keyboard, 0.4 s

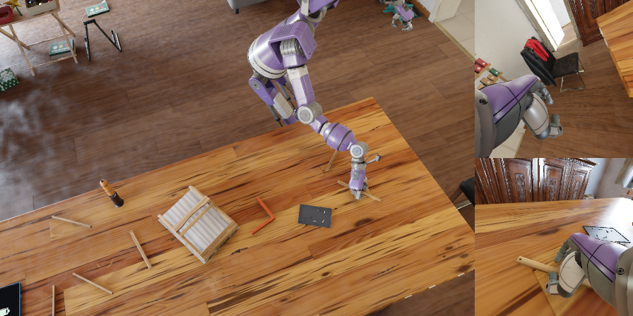R 478 1636 808, 36 90 -22, -52 0 -86, 12, tips 18 28 106, 17 67 107, 6 43 74, -10 40 66. L 755 1375 1629, 0 100 0, -77 0 64, 12, tips 17 -28 106, 17 -67 107, 6 -43 74, -10 -40 66. Base. Camera 2397, -6 84 53, 100 7 0

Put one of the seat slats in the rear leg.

R> f2 x1
